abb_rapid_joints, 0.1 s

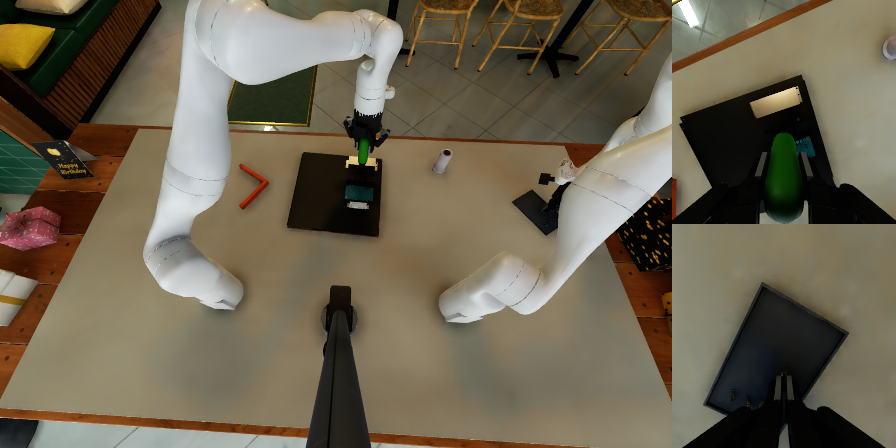R joints -35 45 17 100 -19 39 125, 391 -676 28, -1 0 -100, 89 -46 0, 2. L joints 43 40 3 72 -2 67 -18, 485 -51 180, 2 -2 -100, -38 -93 1, 32. Camera -98 3 805, 45 2 -89, 5 -100 0
T_ROB_R: MoveAbsJ [-35.4,44.5,16.7,99.8,-18.6,38.5,124.8], vmax, fine, tool0;
T_ROB_R: g_MoveTo 2.1;
T_ROB_L: MoveAbsJ [43.3,40.4,2.9,71.7,-2.0,66.7,-17.9], vmax, fine, tool0;
T_ROB_L: g_MoveTo 31.5;

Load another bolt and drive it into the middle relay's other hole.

T_ROB_R: g_MoveTo 0.0;
T_ROB_L: MoveAbsJ [43.3,40.6,3.0,72.3,-1.9,65.8,-17.9], vmax, fine, tool0;
T_ROB_L: g_MoveTo 21.7;
